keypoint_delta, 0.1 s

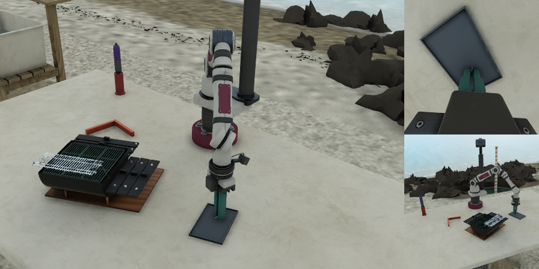R 62 824 1022, 0 100 1, -54 -1 84, 7. Camera 839, 1 49 87, 100 -1 0

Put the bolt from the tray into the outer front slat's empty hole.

R500484500502499497497499505
